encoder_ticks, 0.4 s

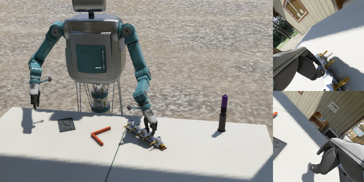R joints 0 41 -14 120 21 -54 24, 446 -271 904, 20 4 -98, 96 17 21, 25, tips 15 19 124, 15 75 125, 6 44 74. L joints 21 22 -3 77 -7 -68 54, 520 446 819, 4 -1 -100, -63 -78 -1, 6, tips 15 -32 124, 16 -62 125, 7 -45 63. Torso joints 379. Base. Camera 2079 647 1841, -89 -16 -43, -16 99 -2
2047,2512,1893,3415,2286,1429,2318,25,15,19,124,15,75,125,6,44,74,2292,2299,2019,2921,1973,1272,2661,6,15,-32,124,16,-62,125,7,-45,63,379,0,0,2048

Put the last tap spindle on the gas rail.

2047,2512,1894,3415,2286,1429,2318,25,16,20,124,15,75,125,6,44,74,2290,2297,2018,2915,1970,1280,2664,0,17,-42,121,17,-50,121,7,-44,63,379,0,0,2048
